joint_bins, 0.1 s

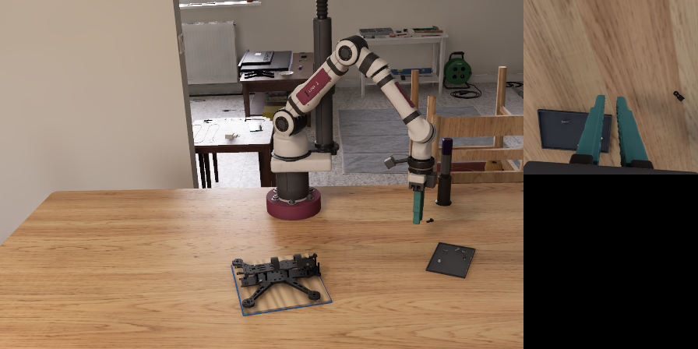R joints -58 37 102 -13 47 -21, 219 346 73, 1 -1 -100, -92 39 -1, 15. Camera 1703 94 830, -92 -10 -38, -9 99 -6

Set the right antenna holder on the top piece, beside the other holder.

118 130 126 130 129 105 49
